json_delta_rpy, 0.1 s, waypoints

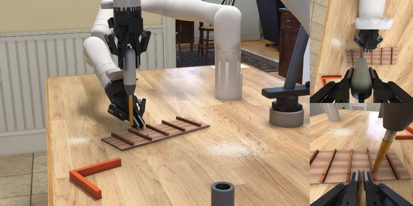R 448 -64 31, -28 77 -57, 94 34 0, 10. L 468 -31 219, 0 0 -100, -94 -34 0, 36. Camera 678 1230 450, -21 -94 -27, -97 22 -3

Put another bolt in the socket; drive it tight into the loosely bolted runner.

{"right": {"position": {"x": -0.5, "y": -0.7, "z": -5.8}, "rotation": {"roll": -0.1, "pitch": 0.2, "yaw": -0.1}}, "left": {"position": {"x": -1.3, "y": -0.7, "z": -3.7}, "rotation": {"roll": -0.6, "pitch": 0.3, "yaw": -0.7}, "grip": 0.30}}
